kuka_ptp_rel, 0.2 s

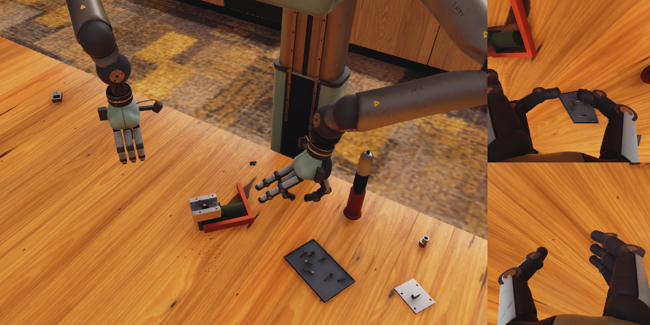R joints 78 46 -107 105 -67 -15 99, 456 -237 905, 0 0 -100, 66 75 0, 69, tips 0 -44 145, 23 42 147, 0 42 147, -23 42 147. L joints 53 59 -103 124 -41 -45 84, 337 201 852, 22 -13 -97, -62 75 -24, 23, tips 0 21 129, 23 -102 129, 0 -20 131, -23 -103 129. Torso joints 876. Base. Camera 1035 489 1679, -61 -39 -69, -54 84 0

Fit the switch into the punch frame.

R: PTP_REL {A1 -1.23, A2 1.93, A3 -0.51, A4 -1.47, A5 1.96, A6 -0.24, A7 -3.61}
R: GRIP(69.6)
L: PTP_REL {A1 -5.11, A2 -4.21, A3 0.83, A4 1.49, A5 1.00, A6 -7.59, A7 13.91}
